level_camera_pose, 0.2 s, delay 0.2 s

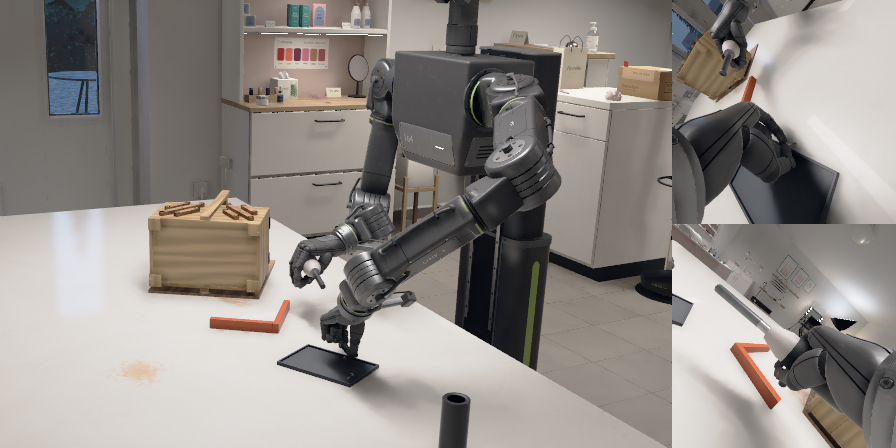R -48 555 1617, -43 86 -28, -78 -50 -37, 0, tips 13 38 102, 17 46 104, 5 28 97, -11 39 103, -24 40 91. L 44 616 1411, -1 100 0, 40 0 -92, 0, tips 14 -32 89, 16 -47 91, 6 -37 55, -8 -35 49, -18 -35 44. Base. Camera 622, 1 26 97, 100 -4 0
R488639654457586472422450463000t500500500i500500500m500500500r500500500l500500500 L511654603499600500540500408000t500500500i500500500m500500500r500500500l500500500 B500500500

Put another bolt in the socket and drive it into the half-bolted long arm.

R488639654458586472422450463000t498512495i500491496m500499499l500499499 Lt500497499i500503499l500501501
